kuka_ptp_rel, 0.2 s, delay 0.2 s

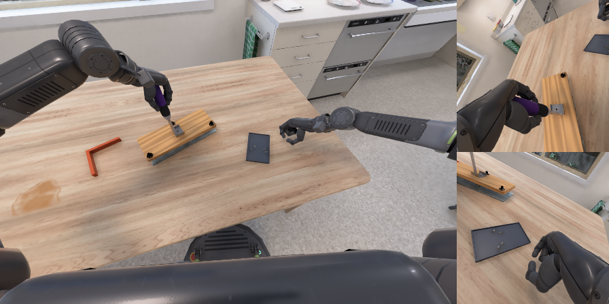R joints 96 66 -119 98 115 -25 -13, 482 -269 35, -13 28 -95, 87 49 2, 2, tips 17 35 106, 18 59 107, 6 43 74, -10 40 66, -22 39 60. L joints 92 52 -77 107 73 -71 24, 522 188 213, 1 11 -99, -86 51 4, 23, tips 14 -27 124, 23 -65 125, 6 -64 125, -10 -43 56, -22 -42 51. Torso joints 243. Base. Head -3 53. Camera 108 -5 557, 53 -4 -85, -6 -100 0

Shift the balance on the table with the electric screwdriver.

R: GRIP(1.2)
L: PTP_REL {A1 0.00, A2 -0.12, A3 0.03, A4 1.02, A5 -0.38, A6 -0.37, A7 1.13}
L: GRIP(7.9)
